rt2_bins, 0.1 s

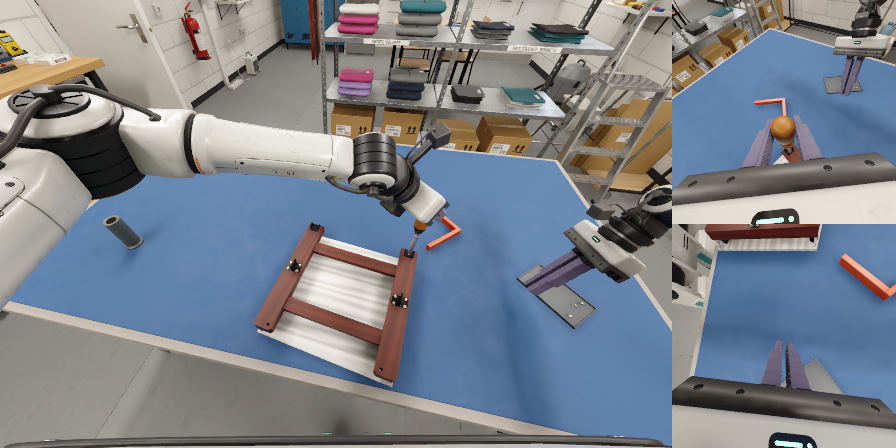R 408 -465 67, -13 45 -88, 93 -25 -27, 8. L 509 -204 224, 38 -61 -70, -85 -53 0, 35. Base. Camera 149 0 586, 66 0 -75, -1 -100 0

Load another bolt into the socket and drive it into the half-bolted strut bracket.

0 127 111 126 110 126 114 237 128 128 128 128 128 128 255 128 128 128
